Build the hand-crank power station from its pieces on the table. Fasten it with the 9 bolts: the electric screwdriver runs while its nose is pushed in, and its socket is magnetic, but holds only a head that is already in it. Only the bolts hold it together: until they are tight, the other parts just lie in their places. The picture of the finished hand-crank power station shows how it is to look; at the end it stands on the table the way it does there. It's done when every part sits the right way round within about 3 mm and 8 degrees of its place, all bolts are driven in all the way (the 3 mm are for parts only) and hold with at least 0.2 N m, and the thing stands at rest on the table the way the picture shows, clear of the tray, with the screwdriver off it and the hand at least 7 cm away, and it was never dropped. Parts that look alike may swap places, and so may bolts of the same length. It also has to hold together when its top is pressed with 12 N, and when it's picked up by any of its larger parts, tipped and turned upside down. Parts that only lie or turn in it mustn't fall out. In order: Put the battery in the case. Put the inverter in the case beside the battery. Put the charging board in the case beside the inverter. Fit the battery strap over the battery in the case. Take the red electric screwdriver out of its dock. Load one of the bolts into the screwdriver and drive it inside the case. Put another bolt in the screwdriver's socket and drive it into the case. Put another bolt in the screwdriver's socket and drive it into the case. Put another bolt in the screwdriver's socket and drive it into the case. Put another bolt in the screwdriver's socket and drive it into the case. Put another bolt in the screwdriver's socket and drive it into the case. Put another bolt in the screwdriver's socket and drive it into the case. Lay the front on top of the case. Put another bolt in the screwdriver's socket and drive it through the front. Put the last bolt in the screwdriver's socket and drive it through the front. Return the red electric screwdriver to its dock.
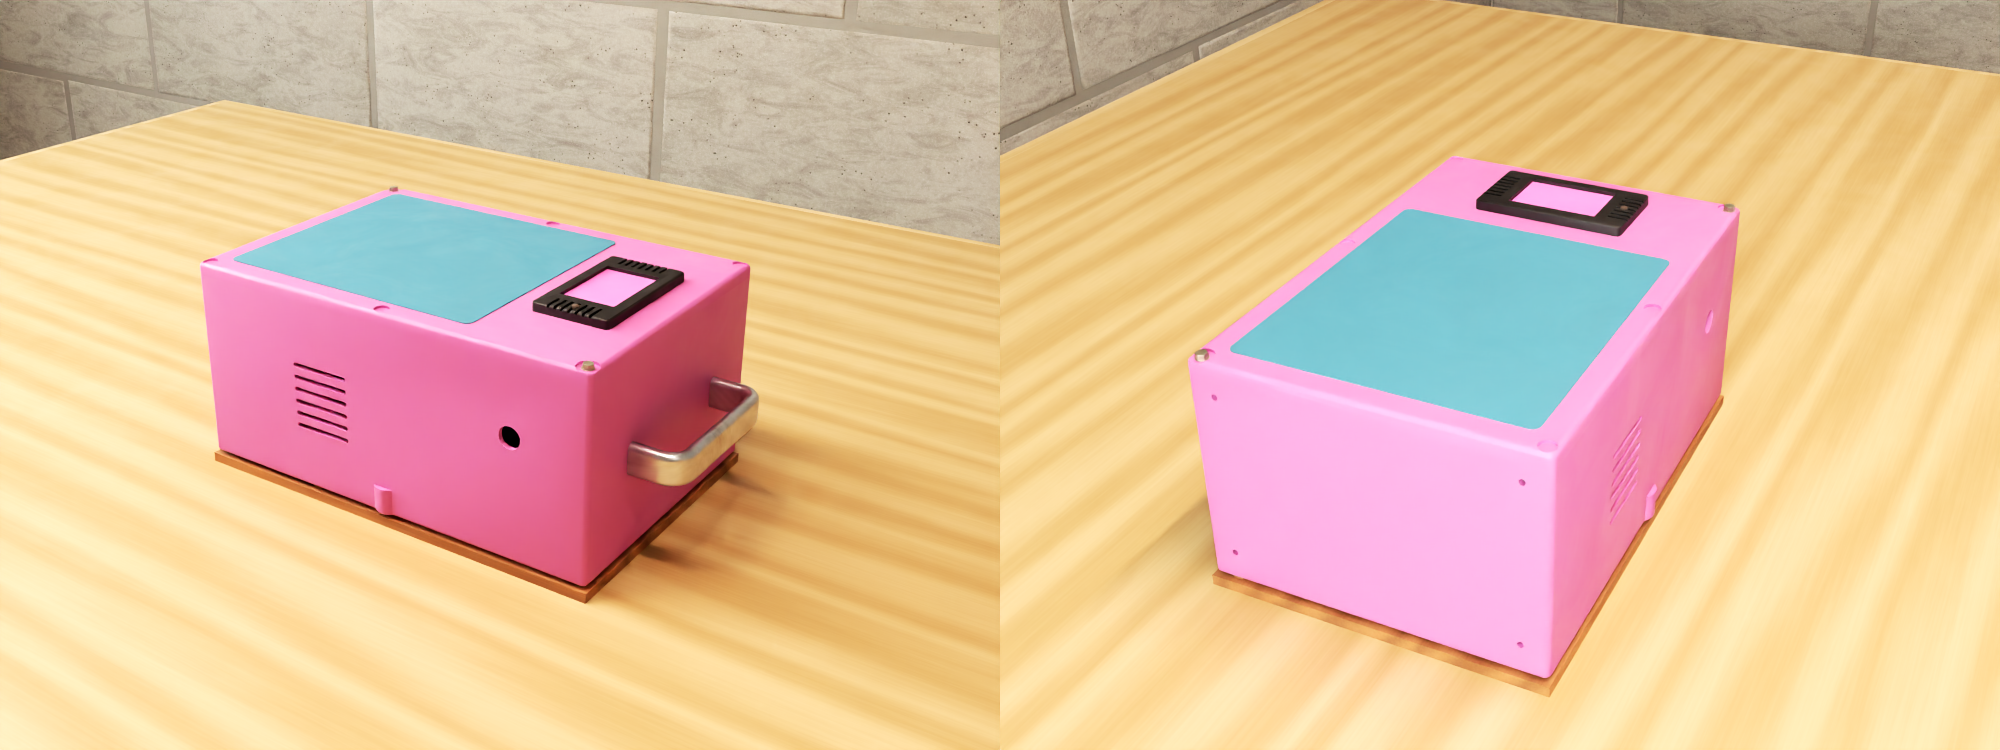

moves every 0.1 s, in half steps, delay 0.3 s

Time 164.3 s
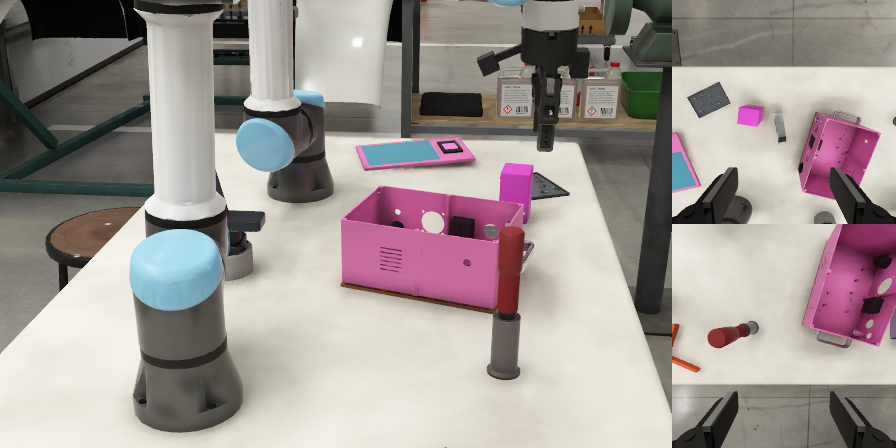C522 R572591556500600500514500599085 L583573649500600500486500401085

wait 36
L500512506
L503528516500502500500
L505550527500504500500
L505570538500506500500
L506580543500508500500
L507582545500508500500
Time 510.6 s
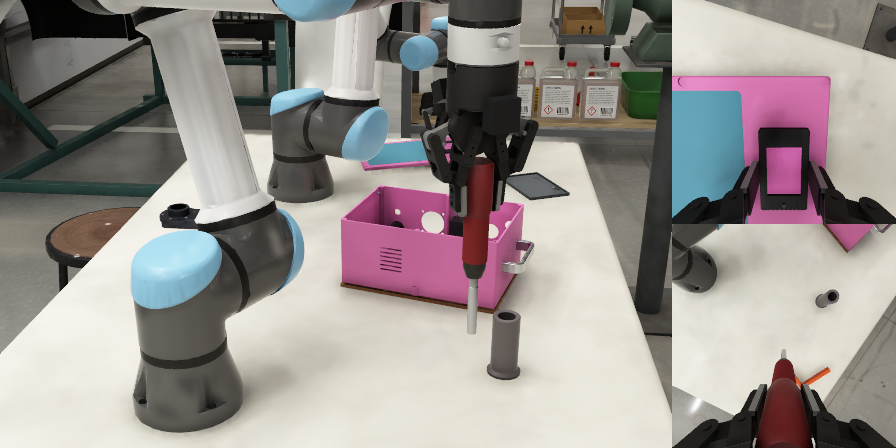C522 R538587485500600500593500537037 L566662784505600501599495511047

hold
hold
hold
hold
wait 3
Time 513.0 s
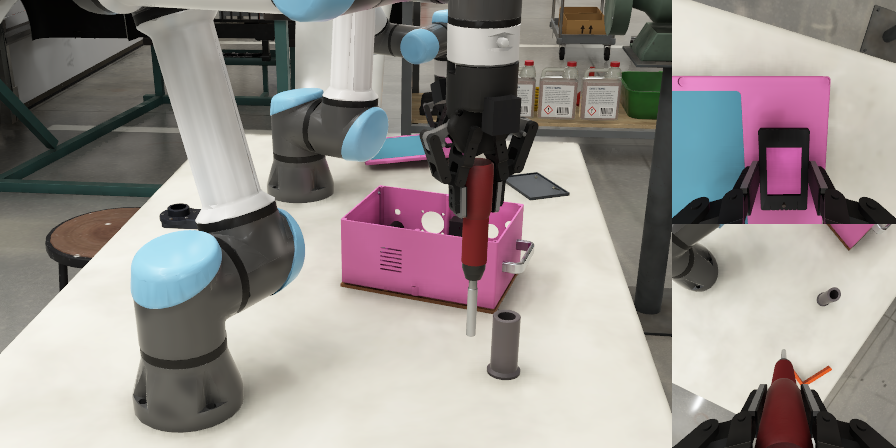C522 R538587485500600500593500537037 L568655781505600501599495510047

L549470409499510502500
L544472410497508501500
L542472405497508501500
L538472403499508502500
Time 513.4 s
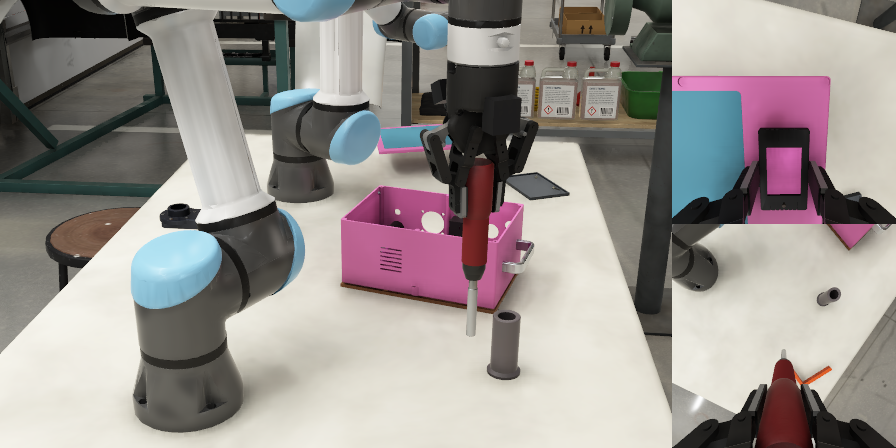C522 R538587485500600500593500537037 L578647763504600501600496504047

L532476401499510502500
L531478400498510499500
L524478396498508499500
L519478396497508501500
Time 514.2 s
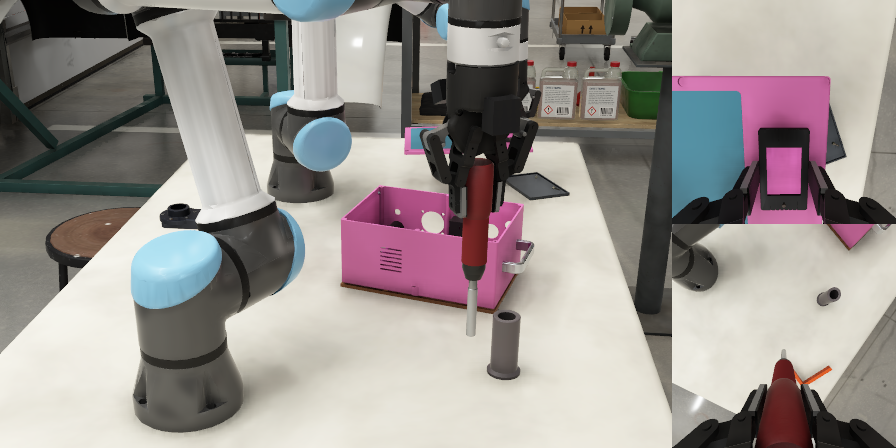C522 R538587485500600500593500537037 L591637719504600500600497491047

L493484397497508501500
L490484396499508502500
L486484394499508502500
L481484395499508502500
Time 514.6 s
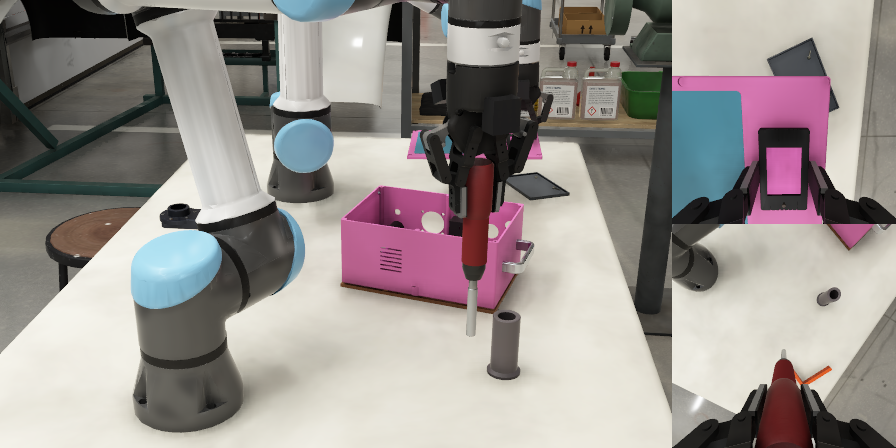C522 R538587485500600500593500537037 L591633696503600500599497485047

L477486400497508501500
L471486400497510501500
L466488402499508502500
L463486403499508502500
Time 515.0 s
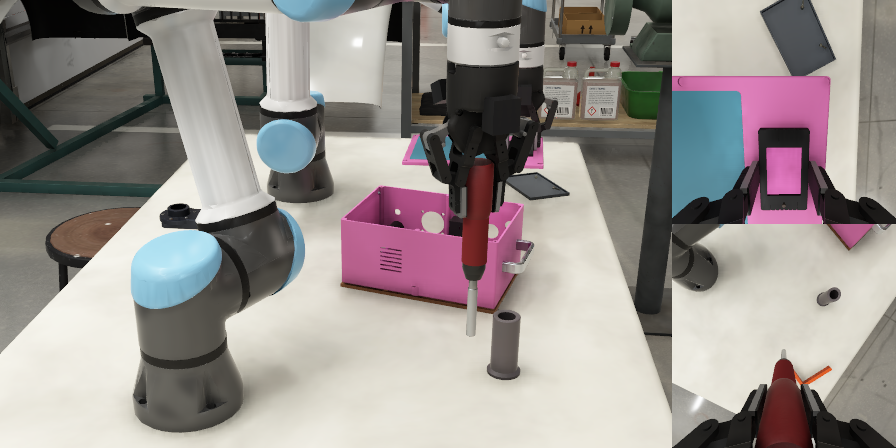C522 R538587485500600500593500537037 L587630672503600500598497479047

L458488406499508502500
L453490403499508502500
L449492408499508502500
L446490410497508501500
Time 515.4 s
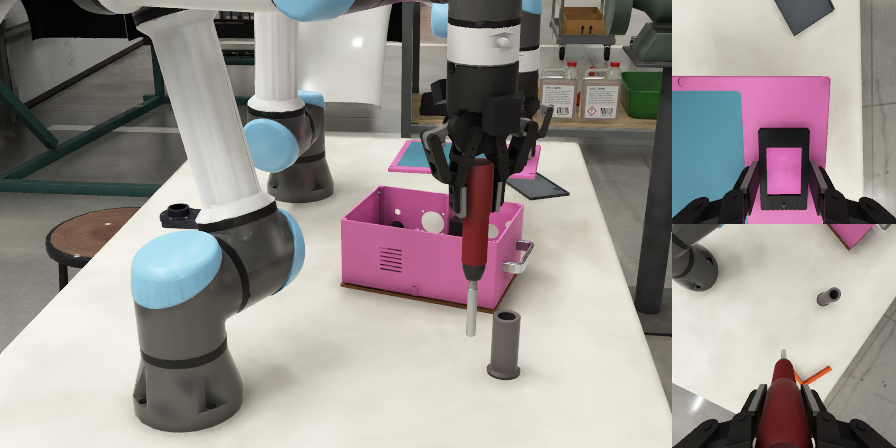C522 R538587485500600500593500537037 L579627651503600500596497473047

L441490412497508503500
L440494416499508504500
L438496419499508502500
L436498421499508502500
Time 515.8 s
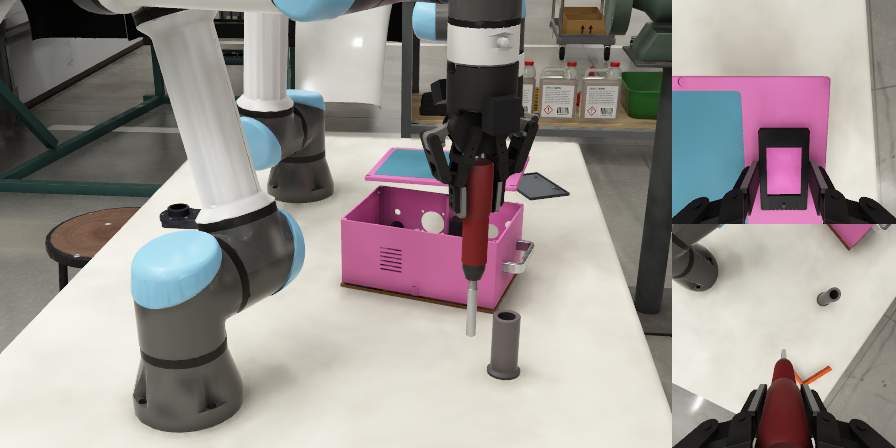C522 R538587485500600500593500537037 L567625630502600499595498468047

L439502428499508502500
L444510439499506502500
L463518461499504502500
L480522478
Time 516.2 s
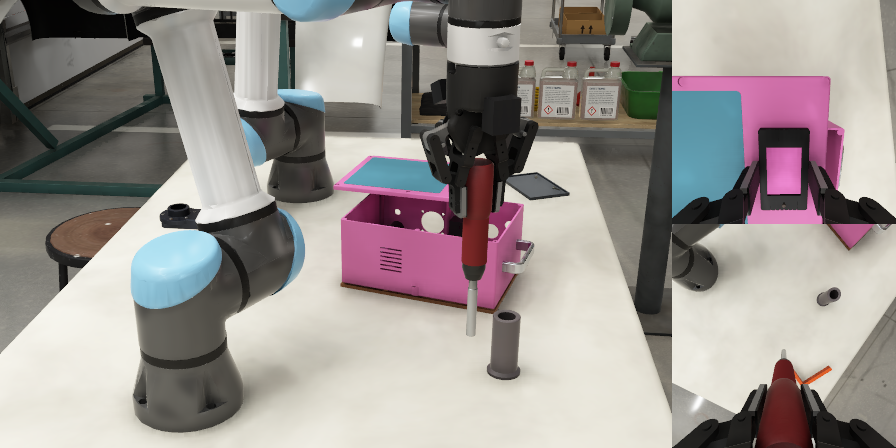C522 R538587485500600500593500537037 L553625613502600499592498462047

L495516492
L499504497
hold
hold
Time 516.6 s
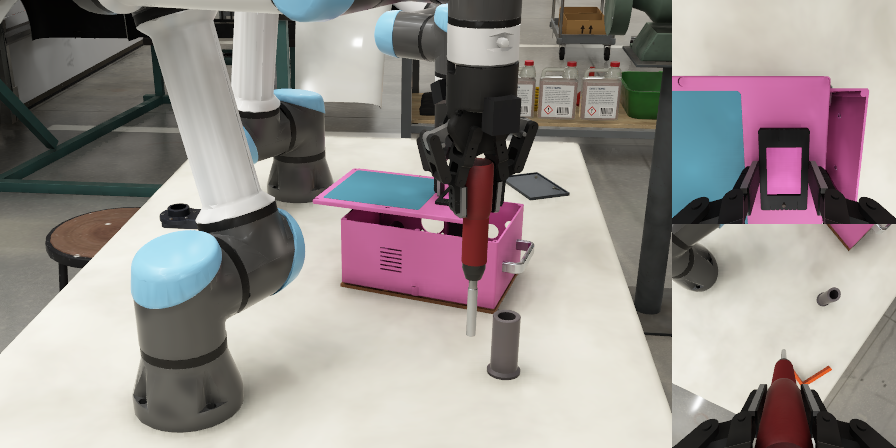C522 R538587485500600500593500537037 L548629607501600499592498460047

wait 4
L514502492
L528506483501500503500
L537510475
L539512474
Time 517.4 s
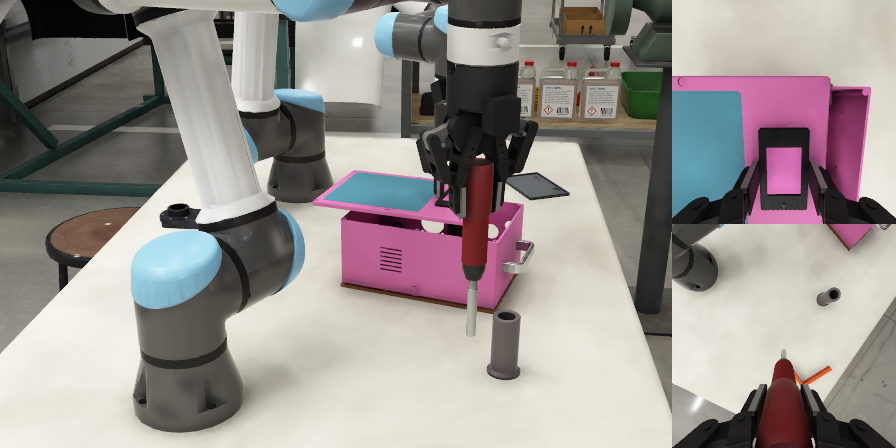C522 R538587485500600500593500537037 L549629606502600499592498460047

L528514481
L516516491
L505510498
hold
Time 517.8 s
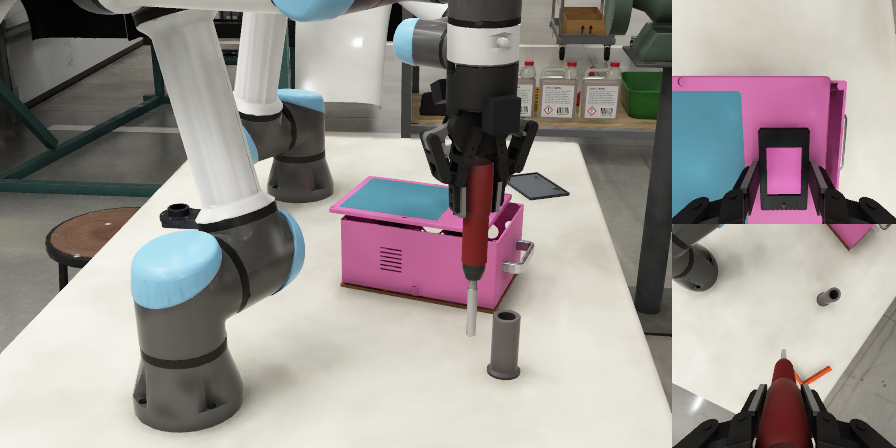C522 R538587485500600500593500537037 L557632601500600500592500460047

hold
hold
hold
hold
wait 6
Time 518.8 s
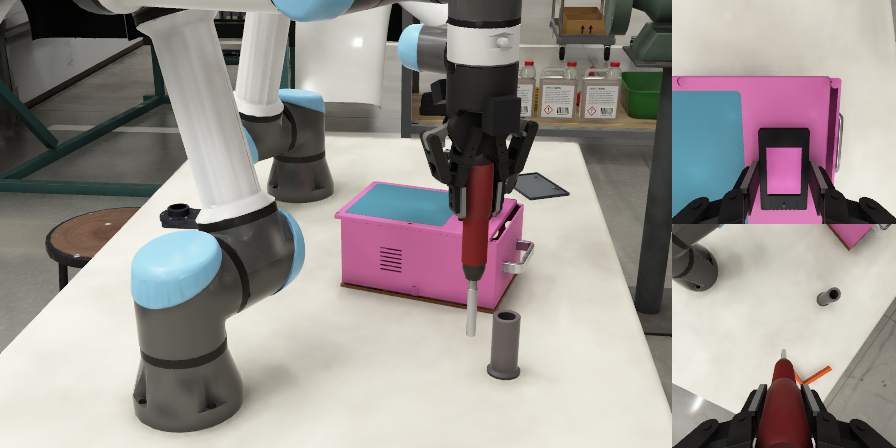C522 R538587485500600500593500537037 L557634601501600499592499460048

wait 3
L503500499
L506498496
L510498495
L513498494
L510498495
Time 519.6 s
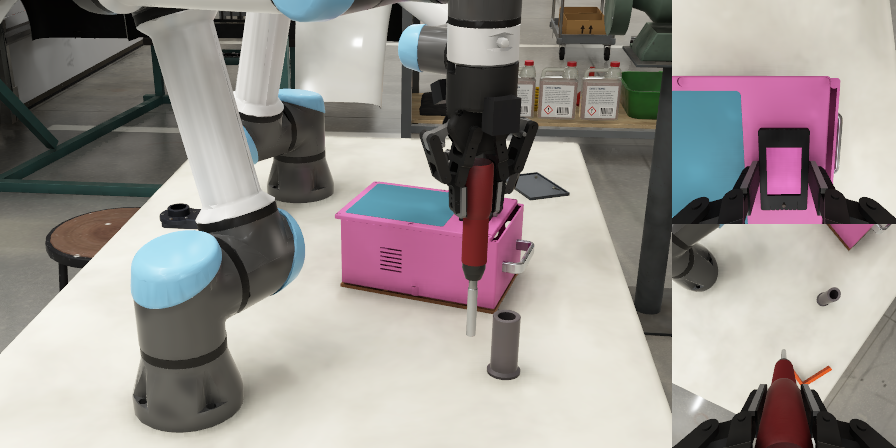C522 R538587485500600500593500537037 L558634600501600499592499460047

L506498496
L503500499
L500502500
hold
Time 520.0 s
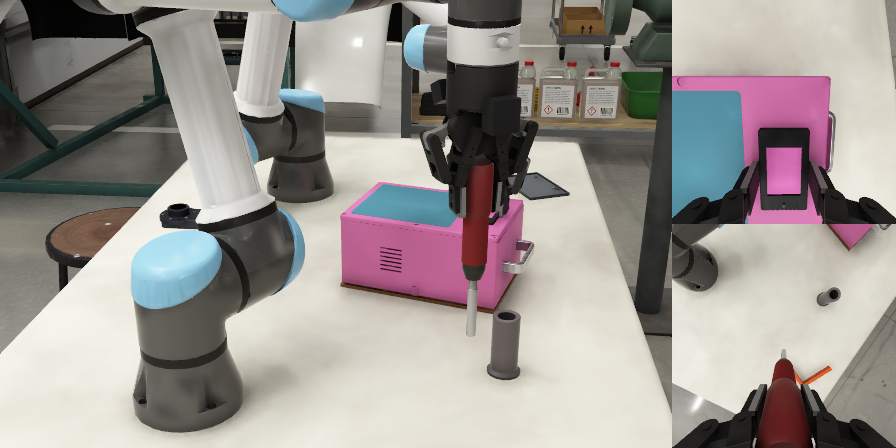C522 R538587485500600500593500537037 L560633599501600499592499460047

hold
hold
hold
hold
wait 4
